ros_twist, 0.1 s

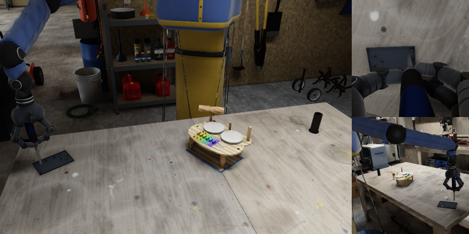R 898 -455 134, 6 -1 -100, 78 -62 5, 13, tips 0 -20 157, 15 16 159, -15 16 160. Base. Camera 1639 346 793, -83 -24 -50, -28 96 0

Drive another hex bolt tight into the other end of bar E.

twist: {linear: {x: 0.032, y: -0.013, z: 0.001}, angular: {x: -0.08, y: 0.12, z: 0.50}}
gripper: {position: 0.001}
thumb: {thumb_x: 0.000, thumb_y: 0.000, thumb_z: 0.000}
index: {index_x: 0.000, index_y: 0.000, index_z: 0.000}
middle: {middle_x: 0.000, middle_y: 0.000, middle_z: 0.000}
cmd_vel: {linear: {x: 0.000, y: 0.000}, angular: {z: 0.00}}
